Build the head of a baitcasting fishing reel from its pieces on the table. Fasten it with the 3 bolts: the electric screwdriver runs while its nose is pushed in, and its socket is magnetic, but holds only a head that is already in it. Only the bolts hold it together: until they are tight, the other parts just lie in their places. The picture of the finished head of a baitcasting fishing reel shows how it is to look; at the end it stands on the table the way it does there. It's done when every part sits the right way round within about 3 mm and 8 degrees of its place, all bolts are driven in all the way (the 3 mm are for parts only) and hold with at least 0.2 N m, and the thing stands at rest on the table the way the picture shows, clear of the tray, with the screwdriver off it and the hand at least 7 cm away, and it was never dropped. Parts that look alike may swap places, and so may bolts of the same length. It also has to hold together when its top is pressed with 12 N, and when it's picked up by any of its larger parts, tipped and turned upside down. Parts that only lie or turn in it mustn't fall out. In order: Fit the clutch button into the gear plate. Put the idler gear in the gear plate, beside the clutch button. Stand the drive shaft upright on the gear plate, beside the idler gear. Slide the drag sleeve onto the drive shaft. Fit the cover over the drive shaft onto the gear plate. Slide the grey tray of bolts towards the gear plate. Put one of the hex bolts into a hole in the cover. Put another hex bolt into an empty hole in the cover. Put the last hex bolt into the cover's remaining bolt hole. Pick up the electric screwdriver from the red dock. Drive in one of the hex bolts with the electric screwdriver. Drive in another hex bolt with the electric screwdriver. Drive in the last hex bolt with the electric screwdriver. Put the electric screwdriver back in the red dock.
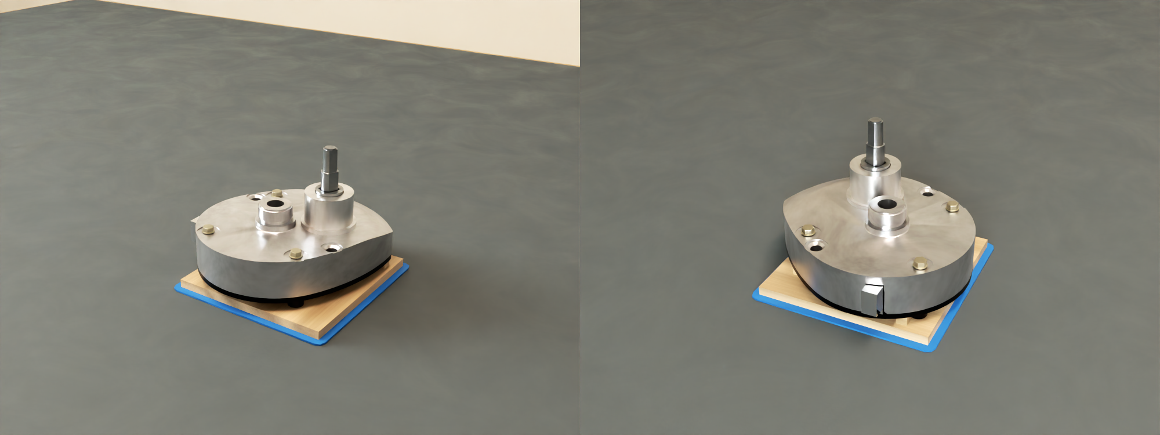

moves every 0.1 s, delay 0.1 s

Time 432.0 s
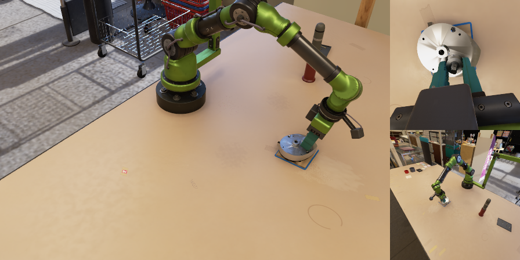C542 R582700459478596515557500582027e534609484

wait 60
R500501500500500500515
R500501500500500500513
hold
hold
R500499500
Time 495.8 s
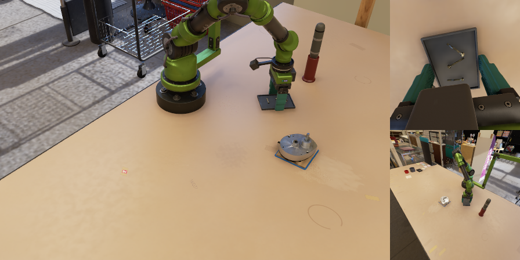C542 R570709520500600500509500400078e524601484

R500499500
R500499500
R500499501
hold
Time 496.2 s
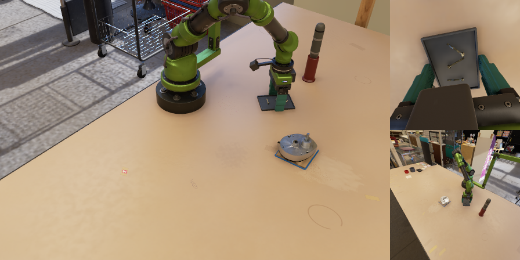C542 R570710520500600500509500400078e524601484

R500497500
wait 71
R500500500500500500514
R500500500500500500513
hold
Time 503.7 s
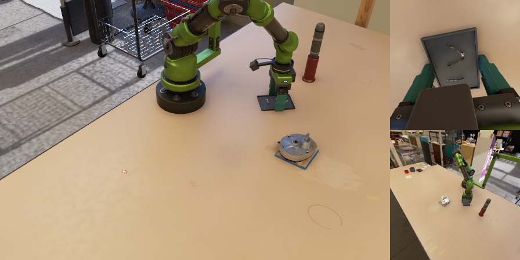C542 R570710520500600500509500400080e524601484

hold
R499499500
R499491500500503502500
R498484499500507504500
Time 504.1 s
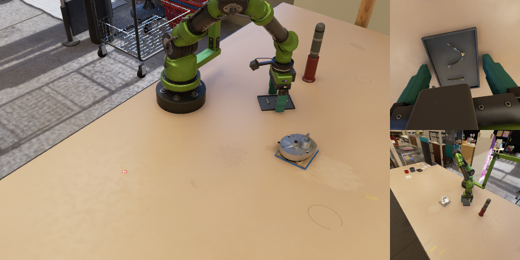C542 R570709521500600500509500400091e524601484

R497484498500515508500
R495488498501523513500
R494489499503527516500
R493488500505529517460e505509492
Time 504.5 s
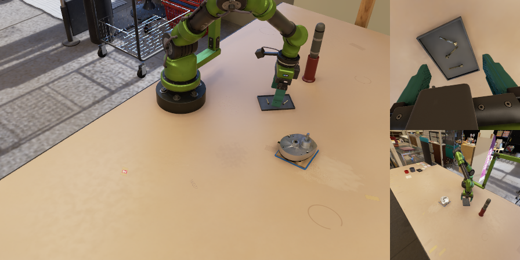C542 R569702520485599503482500402091e523599486

R493488500507530517460
R494489499508530516460
R495489499510530514500
R495490499511530513460e488510481
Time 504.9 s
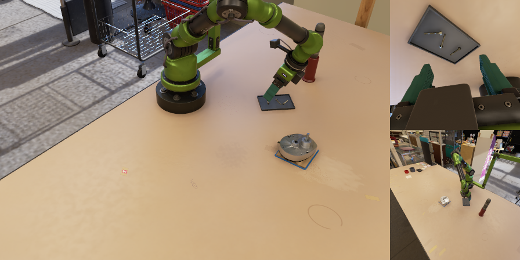C542 R566697520467591525440500420074e524603481

R494494498513530512469
R495498498514530510500
R497501498515529508500
R498504499515527506500
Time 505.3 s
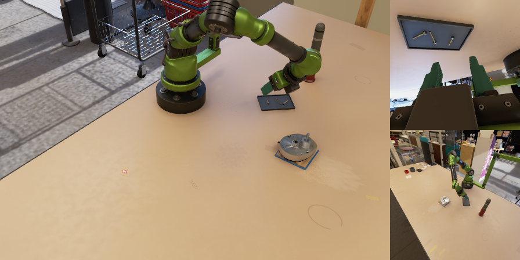C542 R564695519472577557410500456041e517607473

R500505499513524504500e477517478
R501507499511519503500
R500510500507512501500
R500512500503507500500
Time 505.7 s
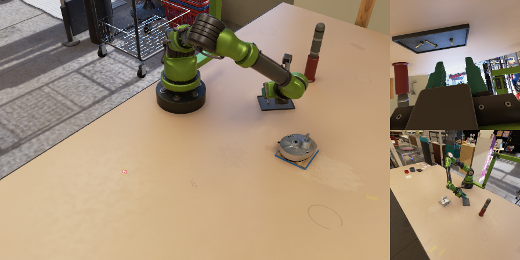C542 R564698518490563577401500488036e508615463

R500508500501503500500
hold
hold
R500500500500500500500
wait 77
R500502500500500500480
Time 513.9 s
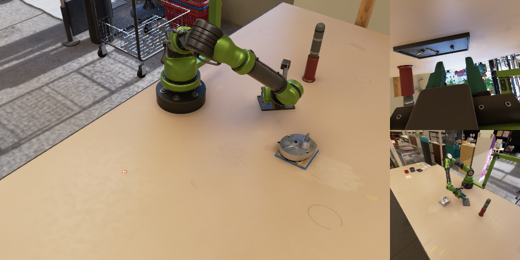C542 R564700519494562578400500492036e507617461

R500508503
R499513505500501500500
R499514504
R500511501
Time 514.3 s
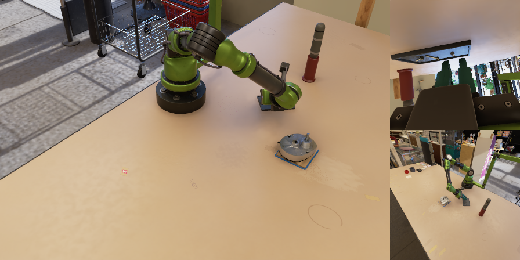C542 R563704520494562579400500493016e508619461

R501506500
hold
hold
R500500499500500500484
hold
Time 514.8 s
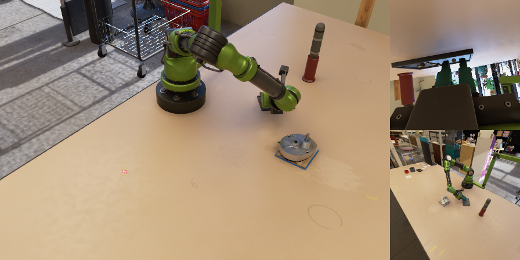C542 R563707520494562579400500493016e509621460

R500500500
hold
hold
hold
hold
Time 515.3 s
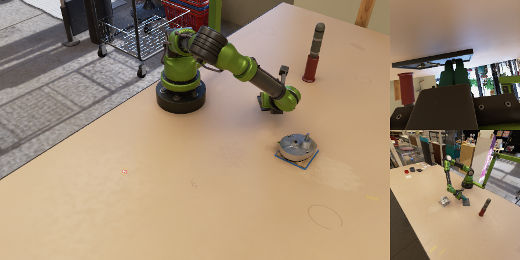C542 R563707520494562579400500493006e509621460

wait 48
R500499500
R500491500
R500481499499500500500
R500477494492498499500
R501476488485496499500
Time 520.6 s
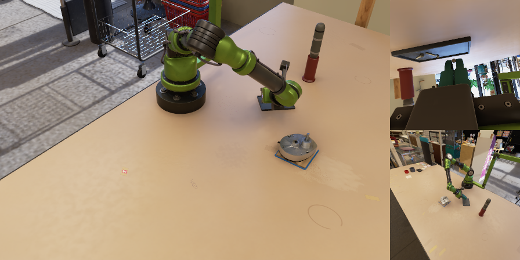C542 R563701519494564577400500493006e508618461

R502478483479495499500e496459532
R504480480475494497500
R504483477474494497500
R505485473474494497500
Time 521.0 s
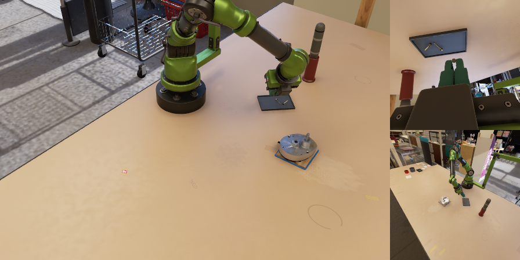C542 R565692511492586551401500485006e506600475

R506489470474493495500
R507493468474493495500
R507497466474494494500
R507500466474494493500
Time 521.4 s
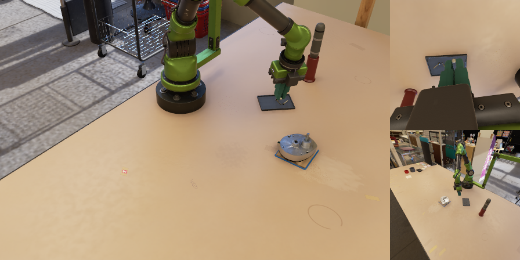C542 R567687498495599513403499475006e505589492

R508501466474494493500
R508501466475494493500e502494517
R508502468476494492500
R508504470477494492500
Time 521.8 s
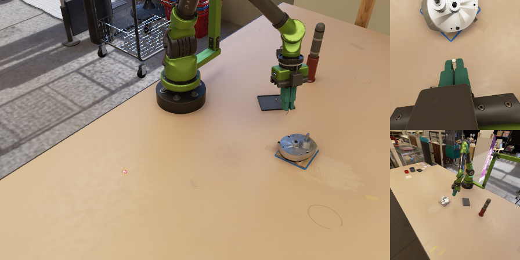C542 R571688483507597475406498467006e506585502

R507507474481495493500
R506511479485496494500
R504515487491497496500
R502516495496498498500
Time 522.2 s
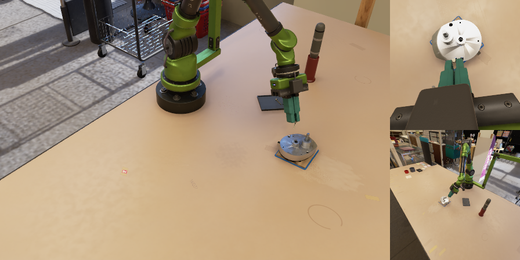C542 R574692472518586452408497460006e510585504

R500511498
hold
hold
hold
hold
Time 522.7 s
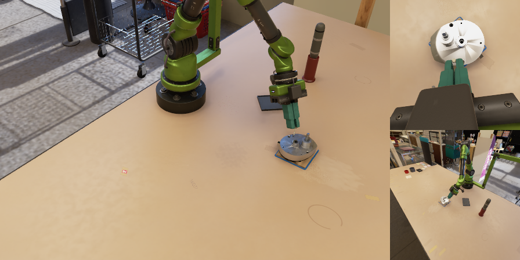C542 R574695472520584450409498459006e513587502

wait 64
R500501500500500499500
R500501500499500499500
R500501500499500499500
R500501500499499499500
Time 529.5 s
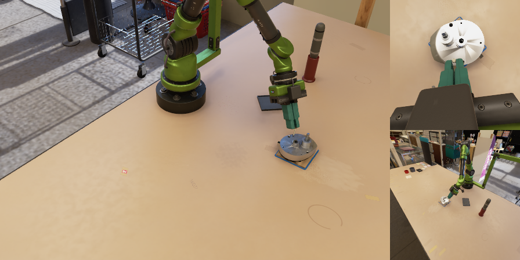C542 R574696472521584450409498460006e513587502

R499501500499499499500
R500501500
R500502500
hold
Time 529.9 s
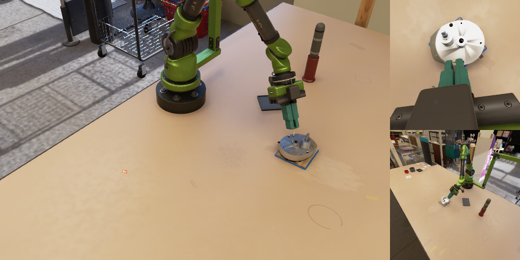C542 R574696472522583449409499459006e514587502

R499501501
R499501501
hold
R500501499
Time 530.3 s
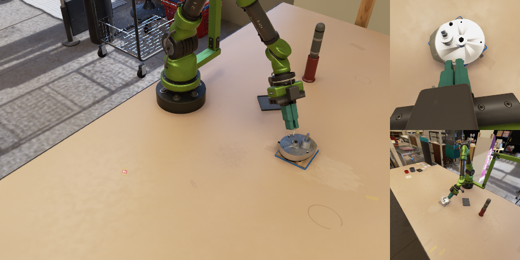C542 R574697472522583449409499459006e514587502

hold
R501500499
hold
R501500500500500499500
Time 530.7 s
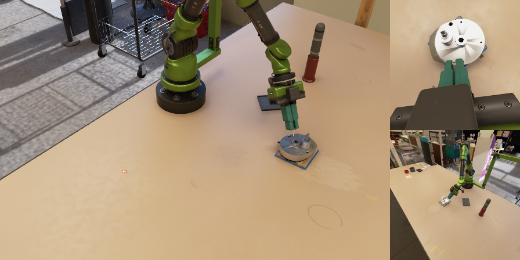C542 R574697472522583449409499459006e514587501

hold
R500500500
hold
R500501499
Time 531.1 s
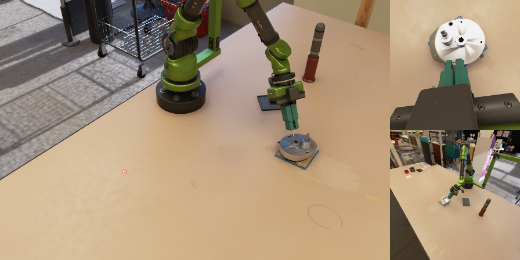C542 R574697472522583449409499459006e514587501

R500502499
R500503499
R500504499
R500505499
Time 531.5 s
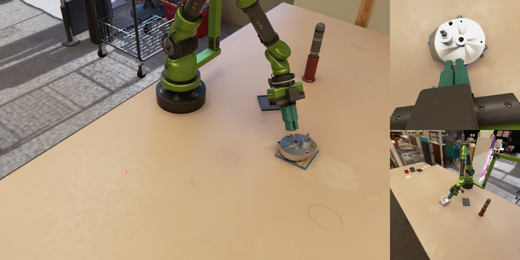C542 R574698472523583449409500459006e514587501

R500506500
R500505500
R500505500
R500505500
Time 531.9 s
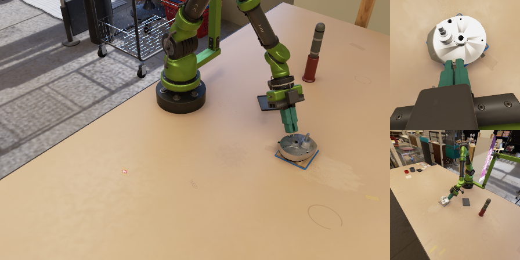C542 R574700472523583449409500459006e516588500

R500504500
R500502500
R500502500
hold
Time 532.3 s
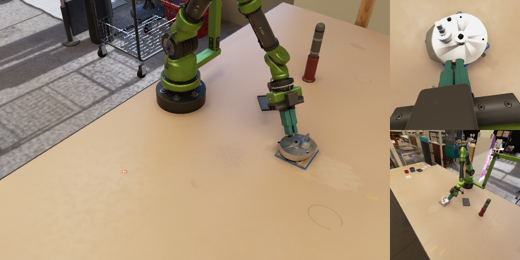C542 R574702472523583449409500459006e517589499

hold
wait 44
R500501500500500500515
R500501500500500500509
hold
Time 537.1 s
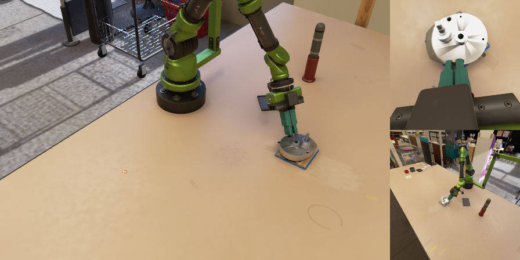C542 R574702472523583449409500459006e518589499

hold
hold
R500494501
R500485504500499501500
